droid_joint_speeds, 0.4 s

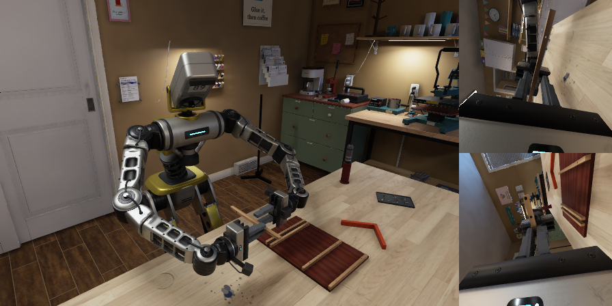R joints 63 33 -75 56 -13 68 -15, 549 -71 151, 0 100 1, 0 1 -100, 7. L joints 61 28 -77 71 -16 49 -12, 508 -41 151, -1 -100 -1, 1 1 -100, 24. Torso joints 345. Base. Camera 1043 -615 679, -71 60 -36, 64 77 0

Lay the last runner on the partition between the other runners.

[0.00, 0.00, 0.00, 0.00, 0.00, 0.00, 0.00, 1.00, 0.00, -0.04, -0.01, 0.01, -0.01, -0.05, 0.01, 0.78, 0.000, 0.000, 0.000, 0.000]
